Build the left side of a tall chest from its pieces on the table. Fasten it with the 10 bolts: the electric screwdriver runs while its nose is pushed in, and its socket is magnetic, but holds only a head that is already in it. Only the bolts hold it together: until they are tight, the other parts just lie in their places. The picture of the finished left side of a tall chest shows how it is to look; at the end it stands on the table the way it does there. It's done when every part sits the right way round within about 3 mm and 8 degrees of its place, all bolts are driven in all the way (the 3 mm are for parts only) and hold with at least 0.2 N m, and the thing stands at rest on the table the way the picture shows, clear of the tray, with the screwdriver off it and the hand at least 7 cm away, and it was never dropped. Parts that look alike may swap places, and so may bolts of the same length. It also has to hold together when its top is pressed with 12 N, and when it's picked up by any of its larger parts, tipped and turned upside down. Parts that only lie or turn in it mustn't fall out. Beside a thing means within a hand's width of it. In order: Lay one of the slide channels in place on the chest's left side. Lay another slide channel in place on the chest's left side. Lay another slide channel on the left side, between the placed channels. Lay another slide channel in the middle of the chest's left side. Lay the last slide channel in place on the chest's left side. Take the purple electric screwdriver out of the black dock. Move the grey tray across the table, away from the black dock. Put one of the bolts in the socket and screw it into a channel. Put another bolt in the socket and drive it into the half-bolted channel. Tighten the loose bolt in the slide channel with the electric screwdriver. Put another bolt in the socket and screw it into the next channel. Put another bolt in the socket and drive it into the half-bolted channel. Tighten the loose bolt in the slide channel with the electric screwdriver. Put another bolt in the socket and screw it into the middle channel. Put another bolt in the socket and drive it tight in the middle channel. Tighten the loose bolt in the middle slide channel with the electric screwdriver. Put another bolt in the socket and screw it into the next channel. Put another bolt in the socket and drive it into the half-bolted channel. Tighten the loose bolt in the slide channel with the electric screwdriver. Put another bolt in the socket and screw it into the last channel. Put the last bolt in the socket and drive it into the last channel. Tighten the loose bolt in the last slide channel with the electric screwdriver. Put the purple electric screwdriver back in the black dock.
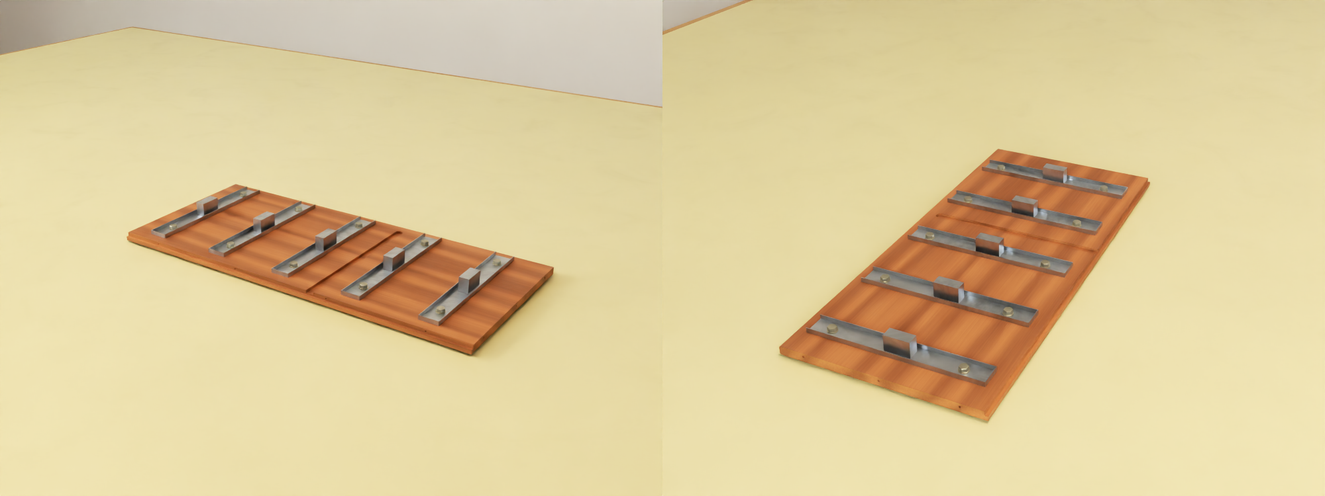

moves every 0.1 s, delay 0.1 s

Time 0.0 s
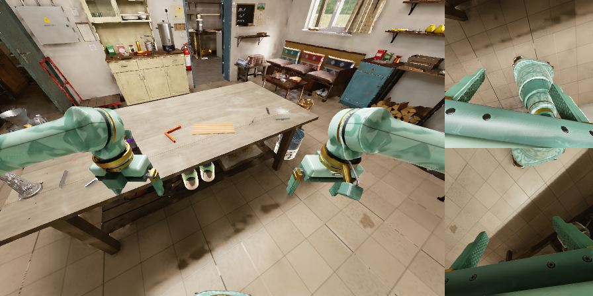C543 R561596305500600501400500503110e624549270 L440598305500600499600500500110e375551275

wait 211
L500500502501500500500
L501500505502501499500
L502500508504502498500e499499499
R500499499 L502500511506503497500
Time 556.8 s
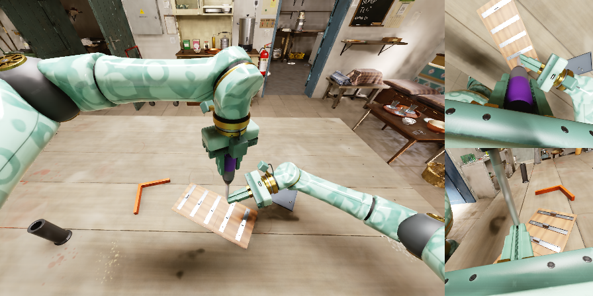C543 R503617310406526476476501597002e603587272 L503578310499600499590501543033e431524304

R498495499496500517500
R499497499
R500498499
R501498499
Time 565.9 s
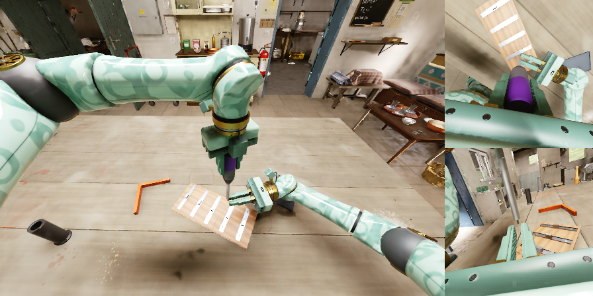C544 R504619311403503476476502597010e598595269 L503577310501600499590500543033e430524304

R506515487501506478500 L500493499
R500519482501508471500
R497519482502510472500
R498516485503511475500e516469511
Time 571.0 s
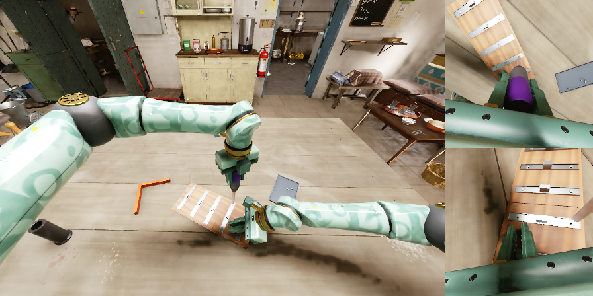C543 R505643298430571507510501599010e609578275 L509603318501600499590500543033e437539306

L500504500
hold
L500501500
L500501500
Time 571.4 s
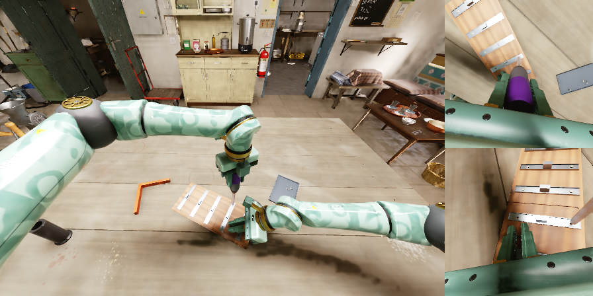C543 R505643298430571507510501599010e609578275 L509605318501600499590500543033e438540306

L500501500
L500501500
hold
hold
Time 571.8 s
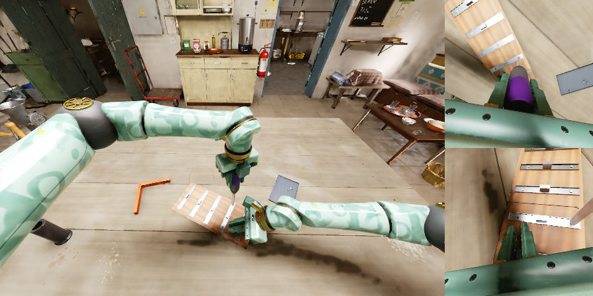C543 R505643298430571507510501599010e609578275 L509606318501600499590500543033e438541306

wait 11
L499500499
hold
L500501499
L500501500
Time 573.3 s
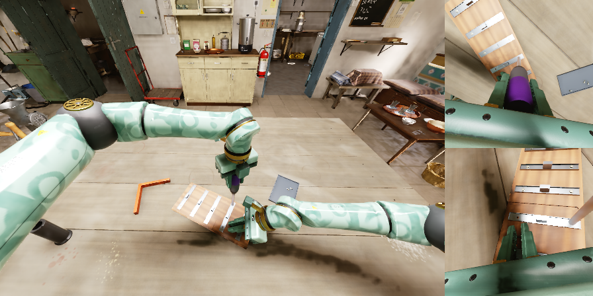C543 R505643298430571507510501599010e609578275 L509606318501600499590500543033e437541306

L500501500
hold
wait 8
L500502500
L500505500
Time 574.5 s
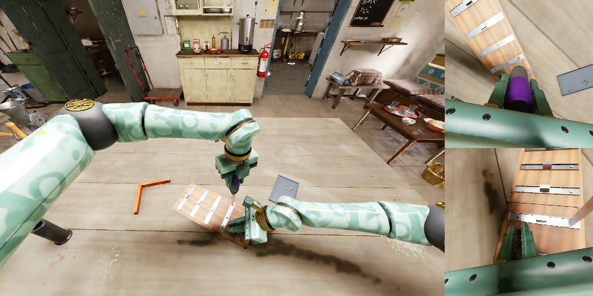C543 R505643298430571507510501599010e609578275 L509607318501600499590500543033e438541307

L500507500
hold
hold
hold
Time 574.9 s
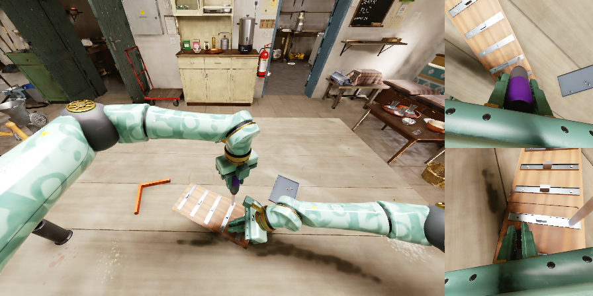C543 R505643298430571507510501599010e609578275 L509608318500600499590500543033e438542307

hold
hold
hold
hold
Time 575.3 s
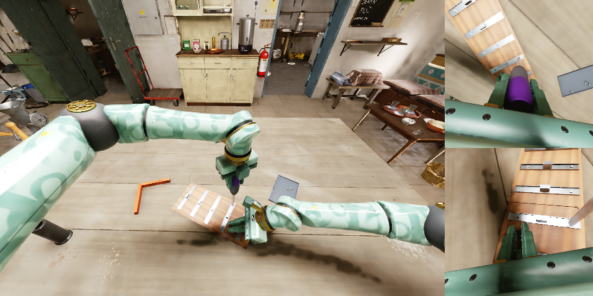C543 R505643298430571507510501599010e609578275 L509608318500600499590500543033e438542307

hold
hold
hold
hold
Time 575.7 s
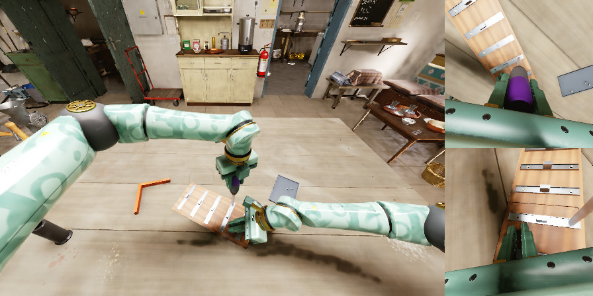C543 R505643298430571507510501599010e609578275 L509608318500600499590500543033e438542307

hold
hold
L500501500
L500499500
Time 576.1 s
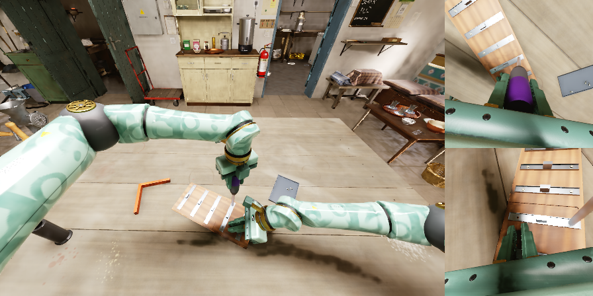C543 R505643298430571507510501599010e609578275 L509608318500600499590500543033e438542307

L500498500
hold
hold
hold
hold
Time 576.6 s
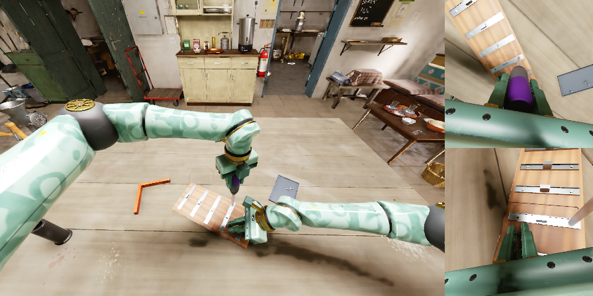C543 R505643298430571507510501599010e609578275 L509607318500600499590500543033e438541307

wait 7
L500496500
L500490500e499499500
L500483500
L499482499
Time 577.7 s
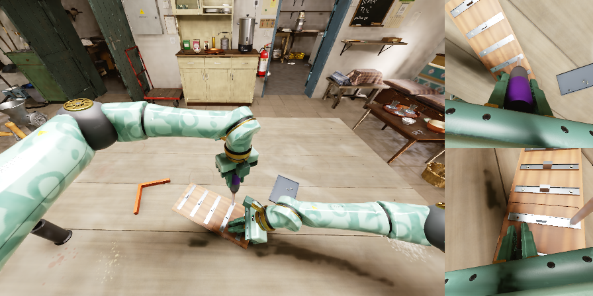C543 R505643298430571507510501599010e609578275 L509605318501600499590500543033e437541306

L500486500
L500493500
hold
hold
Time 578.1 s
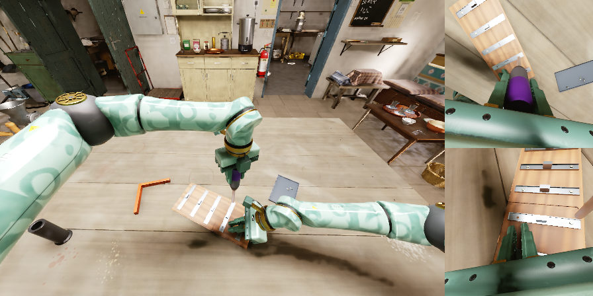C543 R505643298430571507510501599010e609578275 L509600318501600499590500543033e437538306

hold
hold
hold
hold
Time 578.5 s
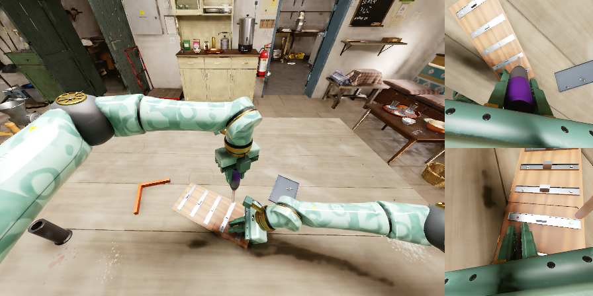C543 R505643298430571507510501599010e609578275 L509600318501600499590500543033e437538306

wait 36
L500498500
R501500499 L500495499
R501496499 L499490499
R503490501497504499500 L497480495
